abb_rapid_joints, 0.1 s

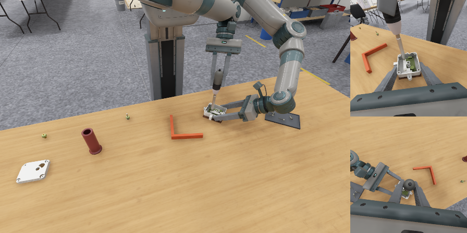R joints 95 -3 -109 115 -109 96 -31, 496 46 186, 43 -25 -87, -50 -87 0, 33. L joints 61 28 -88 68 126 -82 70, 510 81 27, -61 -56 -57, -68 74 0, 74. Torso joints 743. Base. Camera 1032 -314 589, -69 23 -69, 32 95 0
T_ROB_R: MoveAbsJ [95.1,-2.7,-108.8,114.7,-109.2,96.3,-30.9], vmax, fine, tool0;
T_ROB_R: g_MoveTo 32.6;
T_ROB_L: MoveAbsJ [60.7,28.3,-88.4,67.9,125.7,-81.8,70.2], vmax, fine, tool0;
T_ROB_L: g_MoveTo 74.2;
Set_torso [742.9];
Set_base [0.0,0.0,0.0];

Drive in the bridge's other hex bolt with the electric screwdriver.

T_ROB_R: MoveAbsJ [95.2,-2.7,-108.7,114.7,-109.2,96.3,-30.9], vmax, fine, tool0;
T_ROB_R: g_MoveTo 0.0;
T_ROB_L: MoveAbsJ [60.7,28.2,-88.4,67.8,125.7,-81.8,70.2], vmax, fine, tool0;
T_ROB_L: g_MoveTo 64.7;
